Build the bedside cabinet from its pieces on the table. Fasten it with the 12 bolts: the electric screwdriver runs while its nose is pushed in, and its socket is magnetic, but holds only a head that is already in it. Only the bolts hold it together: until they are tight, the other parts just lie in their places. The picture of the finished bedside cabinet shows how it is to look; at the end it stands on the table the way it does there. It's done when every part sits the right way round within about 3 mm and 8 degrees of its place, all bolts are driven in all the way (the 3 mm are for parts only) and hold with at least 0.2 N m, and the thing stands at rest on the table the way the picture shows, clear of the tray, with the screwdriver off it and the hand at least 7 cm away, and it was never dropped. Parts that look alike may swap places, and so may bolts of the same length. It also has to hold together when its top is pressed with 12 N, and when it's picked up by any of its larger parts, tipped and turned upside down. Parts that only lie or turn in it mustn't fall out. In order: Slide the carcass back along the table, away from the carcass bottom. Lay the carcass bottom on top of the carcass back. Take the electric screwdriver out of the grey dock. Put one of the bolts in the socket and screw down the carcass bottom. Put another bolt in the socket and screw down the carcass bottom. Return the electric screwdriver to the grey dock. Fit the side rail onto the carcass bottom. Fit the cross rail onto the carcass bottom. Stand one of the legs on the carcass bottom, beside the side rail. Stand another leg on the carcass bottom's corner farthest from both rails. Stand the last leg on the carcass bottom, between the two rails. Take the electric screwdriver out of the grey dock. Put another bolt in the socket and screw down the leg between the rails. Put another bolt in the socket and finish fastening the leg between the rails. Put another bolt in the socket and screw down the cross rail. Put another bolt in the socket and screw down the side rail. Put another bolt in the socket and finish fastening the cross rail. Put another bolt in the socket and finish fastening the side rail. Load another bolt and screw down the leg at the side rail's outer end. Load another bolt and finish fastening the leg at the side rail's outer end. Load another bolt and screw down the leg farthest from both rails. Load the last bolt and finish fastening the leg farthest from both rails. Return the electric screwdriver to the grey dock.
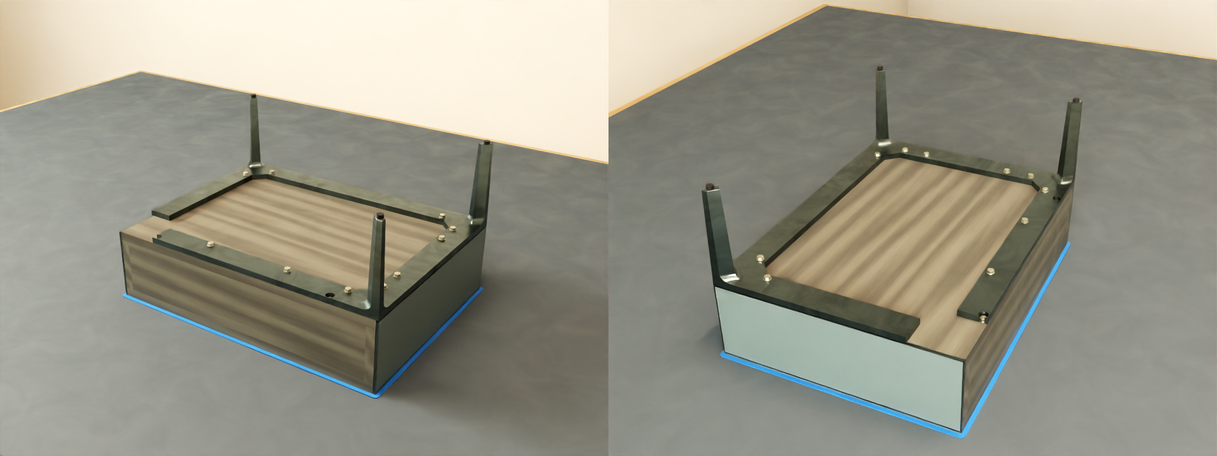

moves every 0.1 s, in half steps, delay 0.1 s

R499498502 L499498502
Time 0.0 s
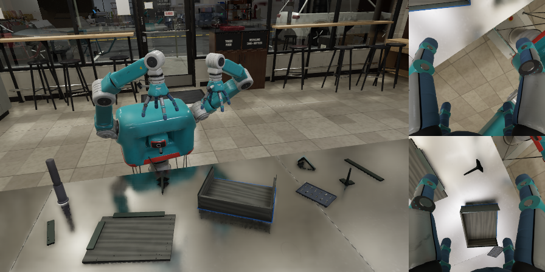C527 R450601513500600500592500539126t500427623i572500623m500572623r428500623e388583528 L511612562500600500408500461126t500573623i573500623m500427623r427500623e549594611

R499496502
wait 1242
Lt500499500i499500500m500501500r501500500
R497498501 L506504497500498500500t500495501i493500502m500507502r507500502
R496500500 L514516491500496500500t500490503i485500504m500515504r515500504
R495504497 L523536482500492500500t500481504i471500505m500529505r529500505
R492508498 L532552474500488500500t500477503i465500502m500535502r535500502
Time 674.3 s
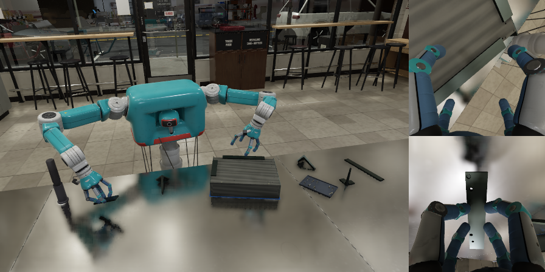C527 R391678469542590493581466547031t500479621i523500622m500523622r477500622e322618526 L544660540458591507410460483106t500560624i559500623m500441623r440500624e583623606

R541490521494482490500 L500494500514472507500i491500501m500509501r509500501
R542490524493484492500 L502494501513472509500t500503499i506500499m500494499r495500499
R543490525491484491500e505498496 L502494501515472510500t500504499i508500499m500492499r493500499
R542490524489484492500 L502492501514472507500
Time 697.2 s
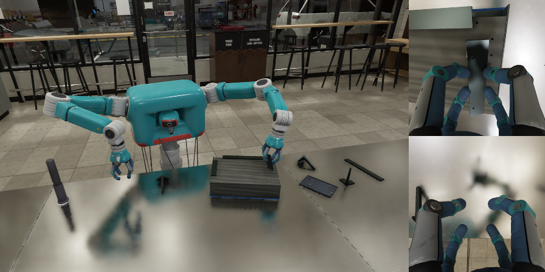C527 R406666492501600500418501557046t500471623i530500623m500530623r470500623e340592517 L573667518484599500578513561030t500522621i522500621m500478621r477500622e575603590

L523508485500498478500i487501495m499514495r518501491
L514512491500498487500i487501495m499514494r518501490
L507514499499498493500i487501495m499514494r518501490e495498493
L502516501i487501495m499514494r518501490
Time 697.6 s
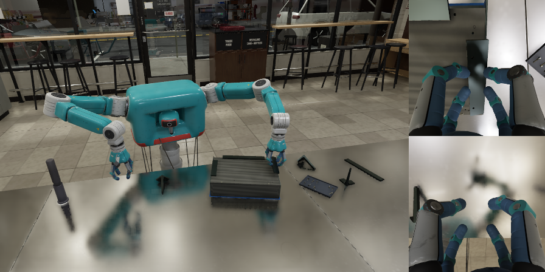C527 R406666492500600500418500557046t500471623i530500623m500530623r470500623e340592517 L578670515499600500578501563030t500522621i522500621m500478621r477500622e572602587

L497508501i488501495m499514494r518501490
Li488501496m498514495r518501491
Li488502496m498514495r518501491
Li488502496m498514495r518501491
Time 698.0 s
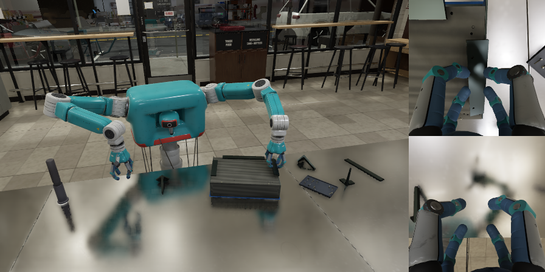C527 R406665492500600500418500557046t500471623i530500623m500530623r470500623e340592517 L578672515499600500578501563030t500522621i522500621m500478621r477500622e572603586

L499498502i487502495m498514494r518502490
Li487502495m498514494r518502490
Li487502495m498514494r518502490
Li487502495m498514495r518502491
Li487502495m498514495r518502491
Li487502495m498514494r518502490
Li487502495m498514494r518502490
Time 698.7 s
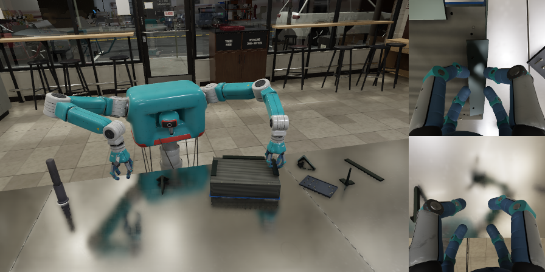C527 R406666492500600500418500557046t500471623i530500623m500530623r470500623e340592517 L578672515499600500578501563030t500522621i522500621m500478621r477500622e572603586

Li488502495m498514494r518502490
Li488502495m498514494r518502490
Li488502495m498514494r518502490
Li488502495m498514494r519502490
Li488502495m498514494r519502490
Li488502495m498513494r519502490
Li488502495m498513494r519502490
Li488502495m498513494r519502490
Li488502495m498513495r519502490
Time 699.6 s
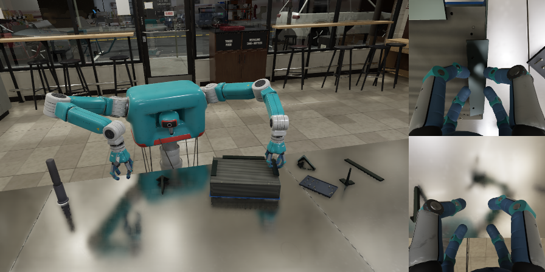C527 R406666492500600500418500557046t500471623i530500623m500530623r470500623e340592517 L578672515499600500578501563030t500522621i522500621m500478621r477500622e572603586

Li488502495m498513495r519502490
Lt500489494i488502495m498513495r519502490
Li488502495m498513495r519502490
Li488503495m498513495r519502490
Li488503495m497513495r519502490
Li488503496m497513495r519502490
Li488503496m497513495r519502490
Li488503496m497513495r519503490
Li488503495m497513495r519503490
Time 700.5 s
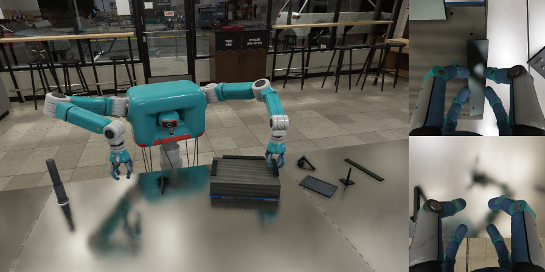C527 R406666492500600500418500557046t500471623i530500623m500530623r470500623e340592517 L578672515499600500578501563030t500521621i522500621m500478621r477500622e572603586

Li488503495m497513495r519503490
Li488503495m497513495r519503490
Li488503495m497513495r519503489
Li488503495m497513495r519503489
Li488503496m497513495r519503490
Li488503496m497513495r519503490
Li488503496m497513495r519503490
Li488503495m497513495r519503489
Li488503495m497513495r519503489
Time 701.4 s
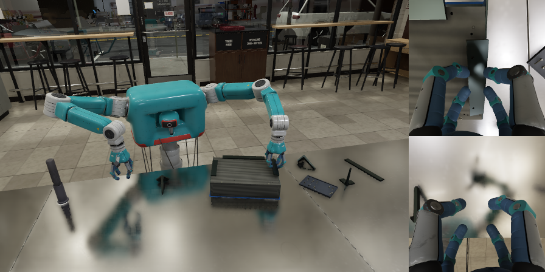C527 R406666492500600500418500557046t500471623i530500623m500530623r470500623e340592517 L578672515499600500578501563030t500521621i522500621m500478621r477500622e572603586

Li488503495m497513495r519503489
Li488503496m497513496r519503490
Li489503496m497513496r519503490
Li489503496m497513496r519503490
Li488503496m497513495r519503490
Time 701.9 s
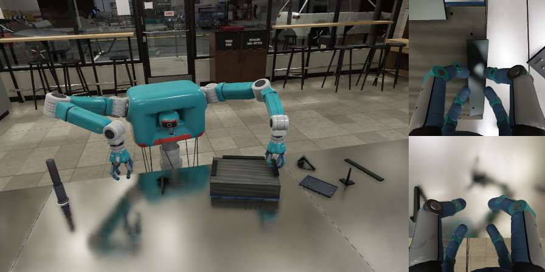C527 R406666492500600500418500557046t500471623i530500623m500530623r470500623e340592517 L578672515499600500578501563031t500521621i522500621m500478622r477500622e572603586

Li488503495m497513494r519503489
Li488503495m497513494r519503489
Li488503496m497513495r519503490
Li489503496m497513495r519503489
Li489503496m497513495r519503489
Li488503495m497513495r519503489
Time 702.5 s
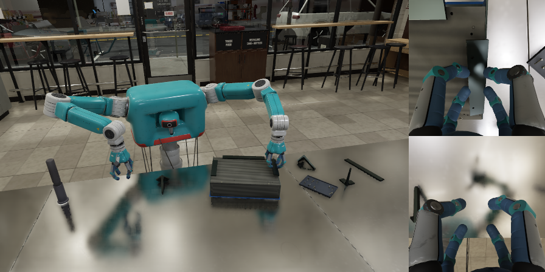C527 R406666492500600500418500557046t500471623i530500623m500530623r470500623e340592517 L578672515499600500578501563030t500521621i522500621m500478621r477500622e572603586

Li488503495m497513495r519503489
Li488503495m497513495r519503489
Li489503496m497513495r520503489
Li489503496m497513495r520503489
Li489503496m497513495r520503489
Li489503496m497512495r520503489
Li489503496m497512495r520503489
Lt500488494i489503496m497512495r520503489
Li489503496m497512495r520503489
Li489503496m497512496r520503490
Li489503496m497512496r520503490
Li489503496m497512496r520503489
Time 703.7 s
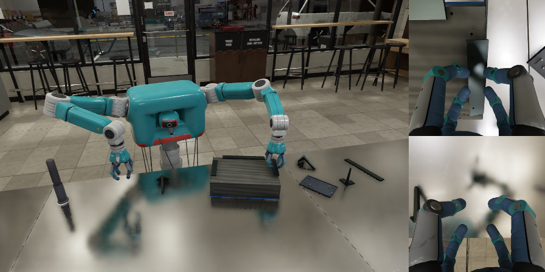C527 R406666492500600500418500557046t500471623i530500623m500530623r470500623e340592517 L578672515499600500578501563031t500521621i522500621m500478621r477500622e572603586

Li489503496m497513495r520503489
Li489503496m497513495r520503489
Li489503496m497513495r520503489
Li489503496m497513495r520503489
Li489503496m497513495r520503489
Li489503496m497513495r520503489
Li489503496m497512495r520503489
Li489503496m497512495r520503489
Li489503496m497512495r520503489
Li489503496m497512495r520503489
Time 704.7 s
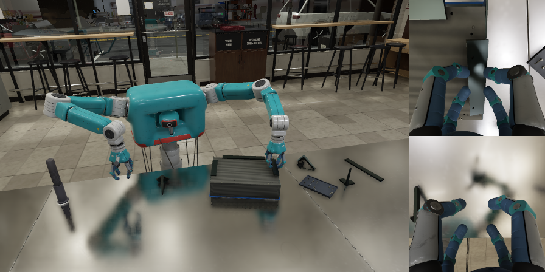C527 R406666492500600500418500557046t500471623i530500623m500530623r470500623e340592517 L578672515499600500578501563030t500521621i522500621m500478621r477500622e572603586

Li489503496m497512496r520503489
Li489503496m497512496r520503489
Li489503496m497512496r520503489
Li489503496m497512495r520503489
Li489503496m497512495r520503489
Li489503496m497512495r520503489
Li489503496m497512495r520503489
Li489503496m497512495r520503489
Li489503496m497512495r520503489
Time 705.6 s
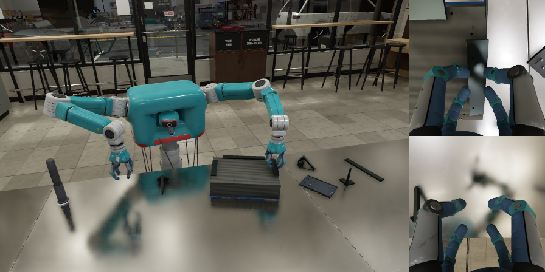C527 R406666492500600500418500557046t500471623i530500623m500530623r470500623e340592517 L578672515499600500578501563030t500521621i522500621m500478621r477500622e572603586

Lt500488493i489503496m497512495r520503488
Li489503496m497512496r520503489
Li489503496m496512496r520503489
Li489503496m496512496r520503489
Li489503496m496512495r520503489
Li489503496m496512495r520503489
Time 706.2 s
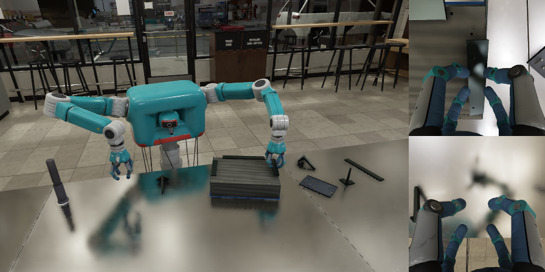C527 R406666492500600500418500557046t500471623i530500623m500530623r470500623e340592517 L578672515499600500578501563031t500521620i522500621m500478621r477500622e572603586

Li489503496m496512495r520503489
Li489503497m496512496r520503489
Li489503497m496512496r520503489
Li489503496m496512496r520503489
Li489503496m496513495r520503489
Li489503495m496513495r520503489
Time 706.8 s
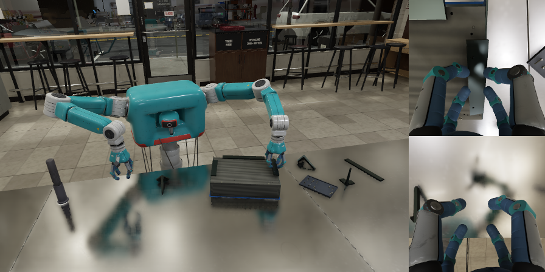C527 R406666492500600500418500557046t500471623i530500623m500530623r470500623e340592517 L578672515499600500578501563031t500521620i522500622m500477622r477500621e572603586

Li489503496m496513495r520503489
Li489503496m496513495r520503489
Li489503496m496513495r520503489
Li489503496m496513495r520503489
Li489503496m496513495r520503489
Li489503496m496513495r520503489
Li489503496m496513495r520503489
Li489503496m496513495r520503489
Li489503496m496513495r520503489
Li489503496m496513495r520503489
Li489504496m496513495r520503489
Li489504496m496513495r520503489
Li489504496m496513495r520503489
Li489504496m496513495r520503489
Li489504496m496513495r520503489
Li489504496m496513495r520503489
Lt500488494i489504496m496513495r520503489
Li489504496m496513495r520503489
Li489504496m496513495r520503489
Li489504496m496513495r520503489
Li489504496m496513495r520503489
Li489504496m496513495r520503489
Li489504496m496513495r520503489
Li489504496m496513495r520503489
Li489504496m496513495r520503489
Li489504496m496513495r520503489
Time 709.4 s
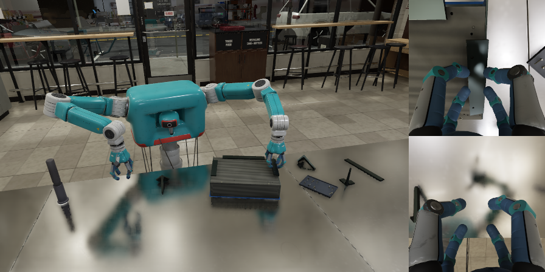C527 R406666492500600500418500557046t500471623i530500623m500530623r470500623e340592517 L578672515499600500578501563031t500521620i522500622m500477622r477500621e572603586

Li489504496m496513495r520503489
Li489504496m496513495r520503489
Li489504496m496513495r520503489
Li489504496m496513495r520503489
Li489504496m496513495r520503489
Li489504496m496513495r520503489
Li489504496m496513495r520503489
Li489504496m496513495r520503489
Li489504496m496513495r520503489
Li489504496m496513495r520503489
Li489504496m496513495r520503489
Li489504496m496513495r520503489
Li489504496m496513495r520503489
Li489504496m496513495r520503489
Li489504496m496513495r520503489
Li489504496m496513495r520503489
Li489504496m496513495r520503489
Li489504496m496513495r520503489
Li489504496m496513495r520503489
Li489504496m496513495r520503489
Li489504496m496513495r520503489
Li489504496m496513495r520503489
Li489504496m496513495r520503489
Li489504496m496513495r520503489
Li489504496m496513495r520503489
Li489504496m496513495r520503489
Li489504496m496513495r520503489
Li489504496m496513495r520503489
Li489504496m496513495r520503489
Li489504496m496513495r520503489
Li489504496m496513495r520503489
Li489504496m496513495r520503489
Li489504496m496513495r520503489
Li489504496m496513495r520503489
Li489504496m496513495r520503489
Li489504496m496513495r520503489
Li489504496m496513495r520503489
Li489504496m496513495r520503489
Li489504496m496513495r520503489
Li489504496m496513495r520503489
Li489504496m496513495r520503489
Li489504496m496513495r520503489
Li489504496m496513495r520503489
Li489504496m496513495r520503489
Li489504496m496513495r520503489
Li489504496m496513495r520503489
Li489504496m496513495r520503489
Li489504496m496513495r520503489
Li489504496m496513495r520503489
Li489504496m496513495r520503489
Li489504496m496513495r520503489
Li489504496m496513495r520503489
Li489504496m496513495r520503489
Li489504496m496513495r520503489
Li489504496m496513495r520503489
Li489504496m496513495r520503489
Li489504496m496513495r520503489
Lt500489494i489504495m496513494r520503488
Li489504495m496513494r520503488
Li489504496m496513495r520503489
Li490504496m496513495r520504489
Li490504496m496513495r520504489
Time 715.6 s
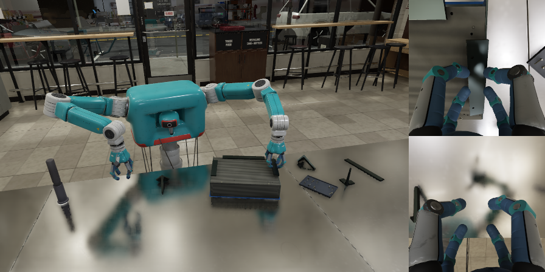C527 R406666492500600500418500557046t500471623i530500623m500530623r470500623e340592517 L578672515499600500578501563031t500521620i522500621m500478621r477500621e572603586

Li490504497m496513495r521504489
Li490504497m496513495r521504489
Li490504497m496513495r521504489
Li489504496m496513495r521504489
Li489504496m496513495r521504489
Li489504496m496513495r521504489
Li489504496m496513495r521504489
Li489504496m496513495r521504489
Li489504496m496513495r521504489
Li489504496m496512495r521504489
Li489504496m496512495r521504489
Li489504496m496512495r521504489
Li489504496m496513495r521504489
Li489504496m496513495r521504489
Li489504496m496512495r521504489
Li489504496m496512495r521504489
Li489504496m496512495r521504489
Li489504496m496512495r521504489
Li489504496m496512495r521504489
Li489504496m496512495r521504489
Li489504496m496512495r521504489
Li489504496m496512495r521504489
Li489504496m496512495r521504489
Li489504496m496512495r521504489
Li489504496m496512495r521504489
Li489504496m496512495r521504488
Li489504496m496512495r521504488
Li489504496m496512495r521504488
Li489504496m496512495r521504488
Li489504496m496512495r521504488
Li489504496m496512495r521504488
Li489504495m496512495r521504488
Li489504495m496512495r521504488
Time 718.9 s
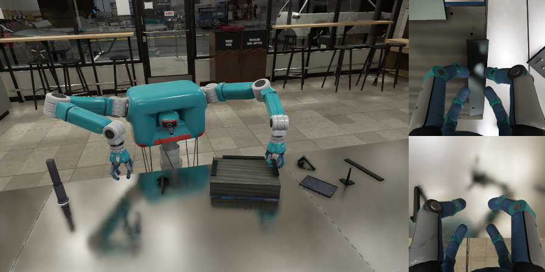C527 R406666492500600500418500557046t500471623i530500623m500530623r470500623e340592517 L578672515499600500578501563031t500521620i522500621m500478621r477500621e572603586

Li489504496m496512495r521504488
Li490504496m496512495r521504488
Li490504496m496512495r521504488
Li490504496m496512495r521504488
Li490504496m496512495r521504488
Li490504496m496512495r521504488
Li490504496m496512495r521504488
Li490504496m496512495r521504488
Li490504496m496512495r521504488
Li490504496m496512495r521504488
Li490504496m496512495r521504488
Li490504496m496512495r521504488
Li490504496m496512495r521504488
Li490504497m496512496r521504488
Li490504497m496512496r521504488
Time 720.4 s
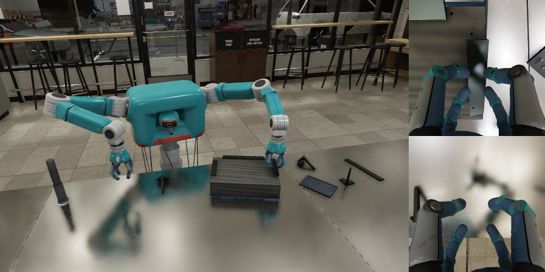C527 R406666492500600500418500557046t500471623i530500623m500530623r470500623e340592517 L578672515499600500578501563031t500521620i522500621m500478621r477500621e572603586

Li490504497m495512496r521504488
Li490504496m496512495r521504488
Li490504496m496512495r521504488
Li490504496m496512495r521504488
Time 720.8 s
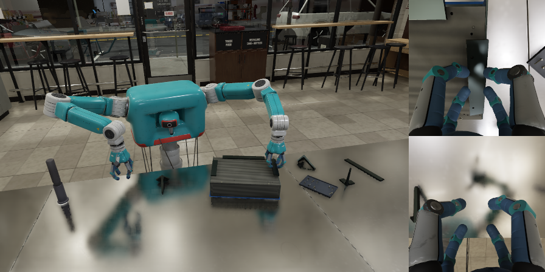C527 R406666492500600500418500557046t500471623i530500623m500530623r470500623e340592517 L578672515499600500578501563031t500521620i523500621m500477621r477500621e572603586

Li490504496m496512495r521504488
Li490504496m496512495r521504488
Li490504496m496512495r521504488
Li490504496m496512495r521504488
Li490504496m496512495r521504488
Li490504496m495512495r521504488
Li490504496m495512495r521504488
Li490504497m495512496r521504488
Li490504497m495512496r521504488
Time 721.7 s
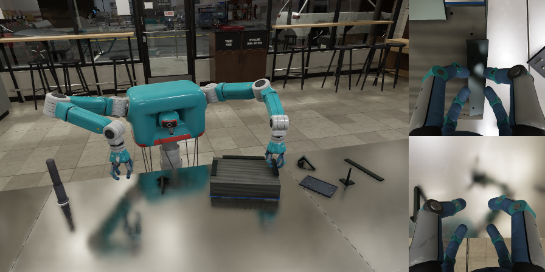C527 R406666492500600500418500557046t500471623i530500623m500530623r470500623e340592517 L578672515499600500578501563030t500521620i522500621m500478621r477500621e572603586

Li490504497m495512496r521504488
Li490504496m495512495r521504488
Li490504496m496512495r521504488
Li490504496m496512495r521504488
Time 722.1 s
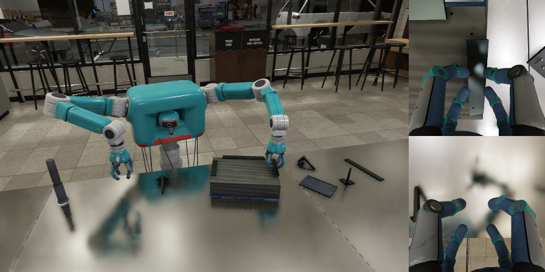C527 R406666492500600500418500557046t500471623i530500623m500530623r470500623e340592517 L578672515499600500578501563031t500521620i522500621m500477621r477500621e572603586

Li490504496m495512495r521504488
Li490504496m495512495r521504488
Li490505496m495512495r521504488
Li490505496m495512495r521504488
Li490505497m495512496r521504488
Li490505497m495512496r521504488
Li490505497m495512496r521504488
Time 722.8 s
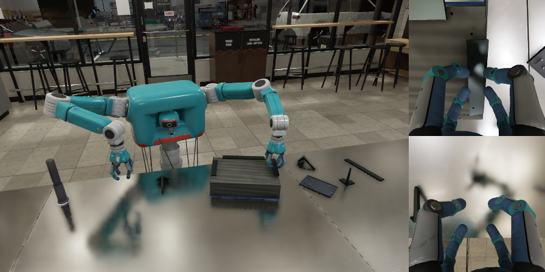C527 R406666492500600500418500557046t500471623i530500623m500530623r470500623e340592517 L578672515499600500578501563031t500521620i523500621m500477621r477500621e572603586

Li490505496m495512495r521504488
Li490505496m495512495r521504488
Li490505496m495512495r521504488
Li490505496m495512495r521504488
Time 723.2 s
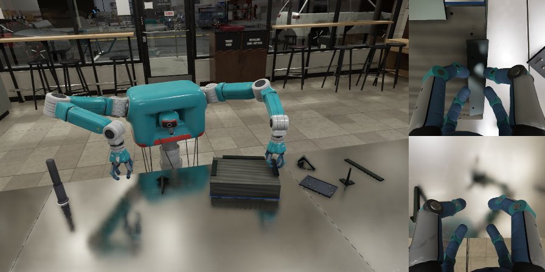C527 R406666492500600500418500557046t500471623i530500623m500530623r470500623e340592517 L578672515499600500578501563031t500521620i522500621m500478621r477500621e572603586

Li490505496m495512495r521504488
Li490505496m495512495r521504488
Li490505496m495512495r521504488
Li490505497m495512496r521504488
Li490505497m495512496r521504488
Li490505497m495512496r521504488
Li490505496m495512495r521504488
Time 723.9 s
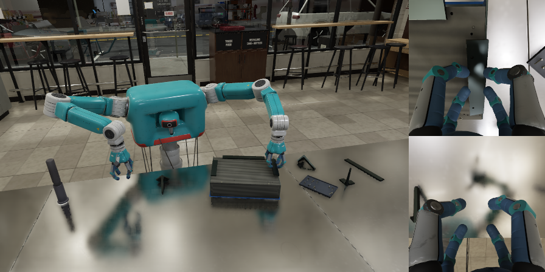C527 R406666492500600500418500557046t500471623i530500623m500530623r470500623e340592517 L578672515499600500578501563031t500521620i523500621m500477621r477500621e572603586

Li490505496m495512495r521504488
Li490505496m495512495r521504488
Li490505496m495512495r521504488
Li490505497m495512496r521504488
Li490505496m495512495r521504488
Li490505496m495512495r521504488
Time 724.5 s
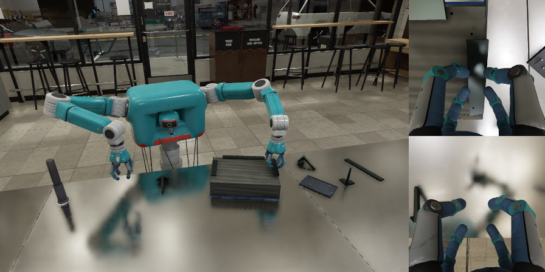C527 R406666492500600500418500557046t500471623i530500623m500530623r470500623e340592517 L578672515499600500578501563031t500521620i523500621m500477621r477500621e572603586

Li490505496m495512495r521504488
Li490505496m495512495r521504488
Li490505497m495512496r521504488
Li490505497m495512496r521504488
Li490505497m495512496r521504488
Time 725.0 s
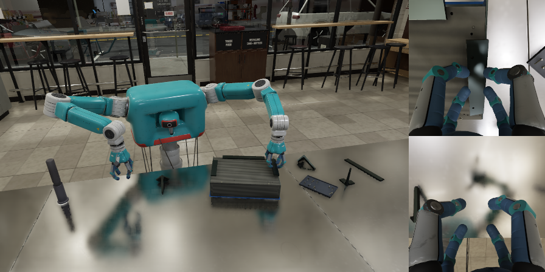C527 R406666492500600500418500557046t500471623i530500623m500530623r470500623e340592517 L578672515499600500578501563031t500521620i523500621m500477621r477500621e572603586

Li490505496m495512495r521504488
Li490505496m495512495r521504488
Li490505496m495512495r521504488
Li490505496m495512495r521504487
